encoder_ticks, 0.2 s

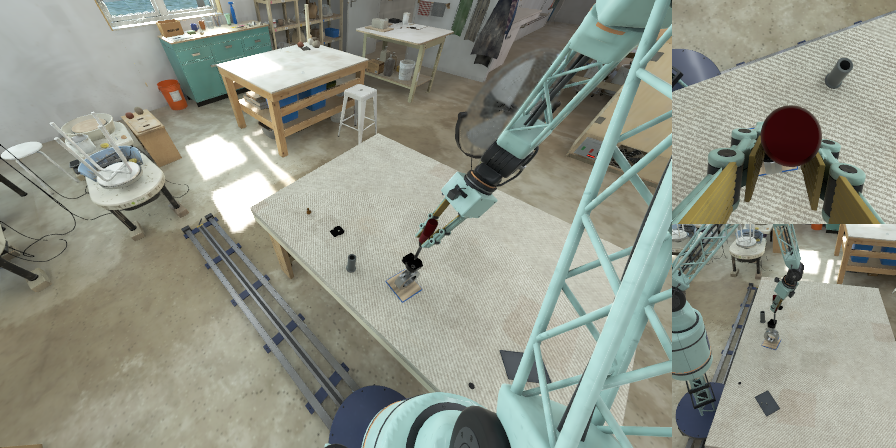R joints 9 40 121 32 37 -154, 611 17 341, -18 35 -92, 89 45 -1, 34. Torso joints 349. Base. Head 12 50. Camera 56 226 1014, 63 13 -77, 21 -98 0
2150,2507,3422,2407,2473,298,34,349,0,0,2048,2185,2618

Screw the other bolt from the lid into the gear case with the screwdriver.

2150,2514,3422,2412,2466,291,20,349,0,0,2048,2184,2618
